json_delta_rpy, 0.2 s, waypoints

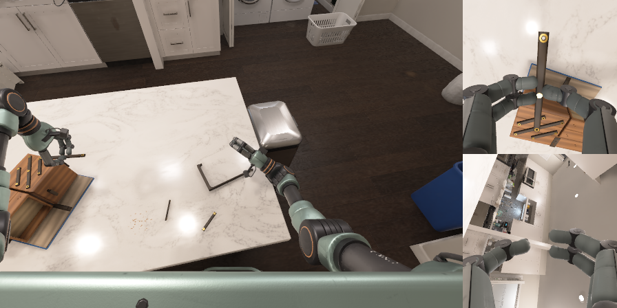R 587 1 187, 49 82 31, -57 3 82, 22, tips 0 -20 130, 12 19 131, -12 19 131. L 498 563 211, 0 0 -100, -100 -7 0, 5, tips 0 11 129, 12 -10 130, -12 -11 131. Base. Head 0 56. Camera 125 2 785, 56 0 -83, 0 -100 0

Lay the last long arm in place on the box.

{"right": {"position": {"x": 0.4, "y": -1.0, "z": -0.3}, "thumb": {"thumb_x": 0.0, "thumb_y": -0.5, "thumb_z": 0.7}, "index": {"index_x": 0.0, "index_y": 0.1, "index_z": -0.1}, "middle": {"middle_x": 0.0, "middle_y": 0.1, "middle_z": -0.1}}, "left": {"position": {"x": -25.3, "y": 45.1, "z": 0.4}, "rotation": {"roll": 0.0, "pitch": 0.0, "yaw": 6.2}, "grip": 0.00, "thumb": {"thumb_x": 0.0, "thumb_y": -2.6, "thumb_z": -2.2}, "index": {"index_x": 0.0, "index_y": 2.9, "index_z": -1.0}, "middle": {"middle_x": 0.0, "middle_y": 1.8, "middle_z": -1.2}}, "base": {"forward": 0.2, "left": -0.7, "turn_left": 0.0}, "head": {"pan": 0.0, "tilt": 0.1}}
